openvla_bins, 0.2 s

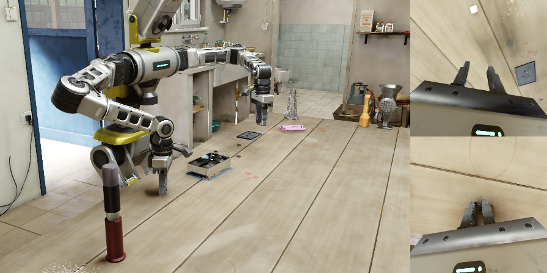R -136 170 1304, -1 96 28, -6 28 -96, 17. L 235 -62 1686, 0 96 28, -31 -27 91, 40. Base. Camera 553, 1 -96 -29

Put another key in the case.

133 115 130 128 116 125 17 128 128 128 128 128 128 92 128 128 128
